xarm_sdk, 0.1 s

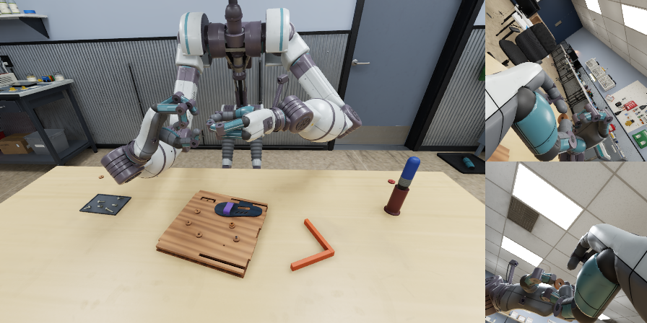R 743 -24 360, 0 100 -1, 0 1 100, 18, tips 24 31 133, 26 85 135, 9 55 93. L 741 -3 360, 0 -100 0, -100 0 0, 5, tips 25 -39 134, 27 -74 135, 9 -55 80. Base. Camera 1233 127 550, -85 -9 -52, -8 100 -3
right.set_servo_cartesian([743.4, -24.2, 359.6, 90.5, -0.2, 179.8])
right.set_gripper_position(130)
right.move_thumb(24.2, 31.3, 133.2)
right.move_index(25.6, 85.3, 135.3)
right.move_middle(8.7, 54.7, 92.6)
left.set_servo_cartesian([741.4, -2.7, 359.5, 116.6, -89.8, -26.6])
left.set_gripper_position(34)
left.move_thumb(24.6, -39.3, 133.7)
left.move_index(26.7, -73.6, 135.4)
left.move_middle(9.0, -55.3, 80.4)
base.move(0.0, 0.0, 0.0)

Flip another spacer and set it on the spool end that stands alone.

right.set_servo_cartesian([743.4, -16.2, 359.6, 90.5, -0.2, 179.8])
right.set_gripper_position(105)
right.move_thumb(24.2, 34.3, 132.2)
right.move_index(25.6, 82.3, 134.3)
right.move_middle(8.7, 54.7, 90.6)
left.set_gripper_position(0)
left.move_thumb(25.2, -42.7, 131.9)
left.move_index(27.7, -69.9, 134.2)
left.move_middle(9.0, -54.5, 81.1)
base.move(-0.1, -0.1, 0.0)
